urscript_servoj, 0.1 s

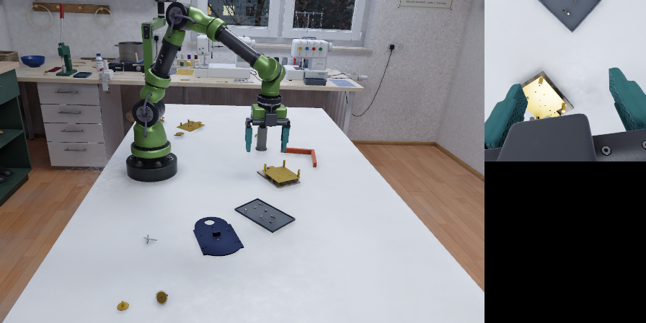R joints 8 17 -20 102 -13 73 35, 364 -167 165, 0 1 -100, -100 -6 0, 94. Camera 222 -1189 571, 7 91 -41, 100 -5 4
servoj([0.1378, 0.3036, -0.3551, 1.7753, -0.2297, 1.2811, 0.6181])
rq_move(0)

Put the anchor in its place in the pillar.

servoj([0.1911, 0.2592, -0.4136, 1.7368, -0.2830, 1.3912, 0.6114])
